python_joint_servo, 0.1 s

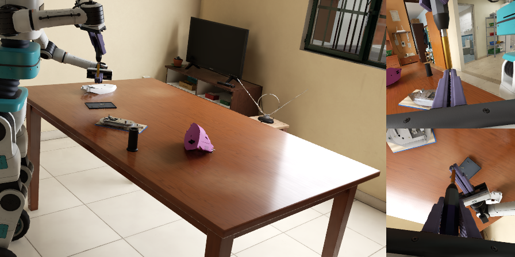R joints 100 -2 -85 97 -103 78 -121, 405 174 316, 33 32 -89, -69 72 0, 29. L joints 16 42 -24 73 136 -89 77, 398 171 168, -9 -100 -1, -100 9 0, 3. Torso joints 409. Base. Camera 335 -2084 726, 24 92 -32, 97 -21 12
right.servo_j([1.742, -0.043, -1.492, 1.697, -1.798, 1.358, -2.120])
right.gripper.move(0.029)
left.servo_j([0.276, 0.735, -0.425, 1.276, 2.369, -1.559, 1.346])
left.gripper.move(0.003)
torso.move(0.409)
base.move(0.000, 0.000, 0.000)

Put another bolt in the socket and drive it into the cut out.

right.servo_j([1.741, -0.042, -1.493, 1.699, -1.799, 1.358, -2.118])
right.gripper.move(0.019)
left.servo_j([0.278, 0.737, -0.420, 1.283, 2.379, -1.560, 1.355])
left.gripper.move(0.005)
